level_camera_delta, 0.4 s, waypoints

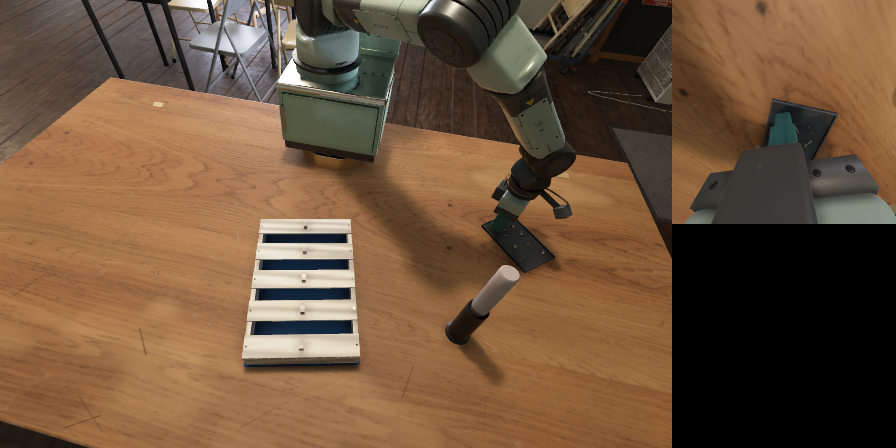R 415 629 498, 1 100 0, 64 0 77, 0. Camera 651, 3 79 62, 100 -4 0

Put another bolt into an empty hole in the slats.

R501501501500500500500
